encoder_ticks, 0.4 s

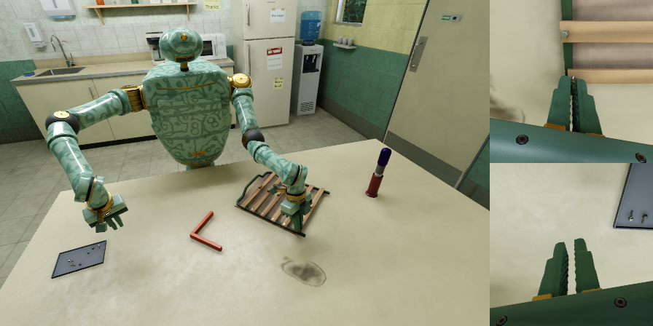R joints 106 40 -117 73 -102 98 -23, 542 -314 85, -26 -1 -97, 35 -93 -9, 9. L joints 69 -5 24 44 8 -106 48, 686 296 41, 16 9 -98, -46 89 1, 5. Torso joints 258. Base. Camera 1193 -9 692, -81 19 -55, 25 97 -3
3259,2500,715,2874,892,3168,1782,9,2832,1990,2321,2551,2136,840,2598,5,258,0,0,2048

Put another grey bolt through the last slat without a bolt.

3259,2500,715,2874,892,3168,1782,10,2832,1987,2320,2550,2134,841,2602,5,258,0,0,2048
